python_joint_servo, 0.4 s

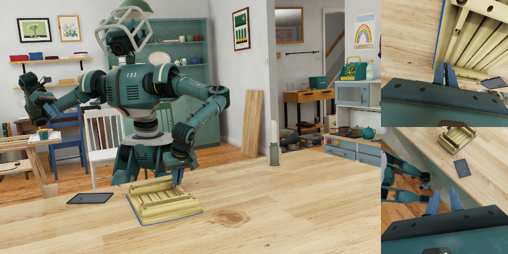R joints 45 52 -21 120 105 -96 135, 375 -173 303, 0 64 -77, 97 17 15, 24. L joints 61 64 -77 76 103 -87 -128, 414 397 59, -28 -32 -91, 71 -71 4, 6. Torso joints 387. Base. Camera 1469 937 447, -90 -40 -16, -39 92 -8
right.servo_j([0.793, 0.912, -0.358, 2.096, 1.841, -1.675, 2.361])
right.gripper.move(0.024)
left.servo_j([1.063, 1.123, -1.340, 1.318, 1.797, -1.526, -2.233])
left.gripper.move(0.006)
torso.move(0.387)
base.move(0.000, 0.000, 0.000)

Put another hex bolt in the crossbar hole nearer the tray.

left.servo_j([1.060, 1.120, -1.339, 1.314, 1.796, -1.524, -2.235])
left.gripper.move(0.000)
